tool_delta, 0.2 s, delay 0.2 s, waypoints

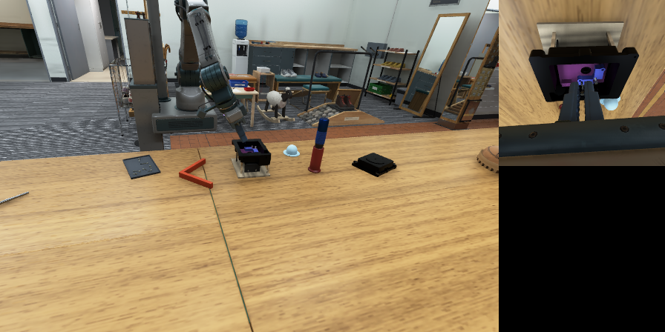R -2 333 830, 41 89 17, -33 -3 94, 6. Base. Camera 458, 3 47 88, 100 -6 0

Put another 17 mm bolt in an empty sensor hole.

R481490523502487495497 B500500500
